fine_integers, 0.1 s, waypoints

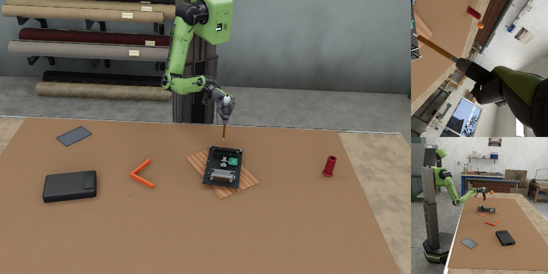R 615 -320 1072, 74 -67 -9, 67 74 -2, 0, tips 35 64 103, 20 37 68, 6 37 67, -10 34 61. Base. Camera 1659 -1142 1953, -65 46 -60, 55 84 4
61486,-32035,107243,5927,15815,-5710,0,3486,6352,10279,2001,3739,6827,561,3709,6737,-950,3411,6131,0,0,0

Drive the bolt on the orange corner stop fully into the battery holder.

60652,-31897,102064,5768,15972,-5495,0,3410,6471,10244,2073,4440,5781,450,4511,5739,-1007,4400,5434,0,-1,-11
